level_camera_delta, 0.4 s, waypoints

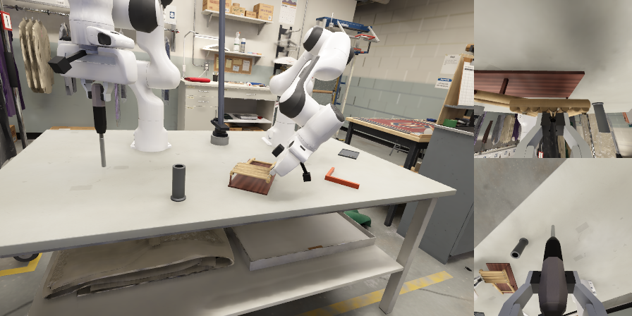R -329 98 640, 0 100 0, -96 0 29, 27. L 164 329 833, -56 81 17, -28 1 -96, 6. Camera 406, 3 33 94, 100 -10 0

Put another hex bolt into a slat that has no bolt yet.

R500499500500500500473 L499503499500500500498
